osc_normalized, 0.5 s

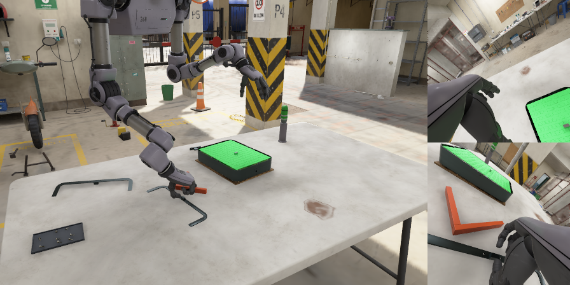R 334 -201 16, 1 1 -100, 62 78 1, 11, tips 15 28 108, 22 65 110, 5 44 74, -11 40 66, -27 38 60. L 400 270 320, 8 -2 -100, -98 17 -9, 96, tips 15 13 122, 26 -106 124, 5 -106 125, -16 -106 122, -40 -102 103. Base. Camera 950 -1031 641, -47 80 -37, 87 50 -1

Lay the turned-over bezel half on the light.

[0.001, 0.003, -0.096, 0.000, 0.000, 0.000, 0.76, 0.000, 0.000, 0.000, 0.000, 0.000, 0.000, 0.000, 0.000, 0.000, 0.000, 0.000, 0.000, 0.000, 0.000, 0.000, 0.000, 0.000, 0.000, 0.000, 0.000, 0.000, -1.00, 0.000, 0.000, 0.000, 0.000, 0.000, 0.000, 0.000, 0.000, 0.000, 0.000, 0.000, 0.000, 0.000, 0.000, 0.000, 0.000, 0.000, 0.000]
